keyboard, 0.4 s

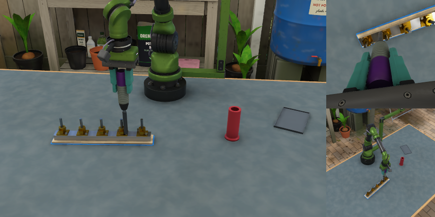R -123 472 951, 0 100 0, -98 0 19, 31. Camera 668, 0 50 87, 100 1 0

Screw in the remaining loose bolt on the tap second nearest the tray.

> f2 w1 x31
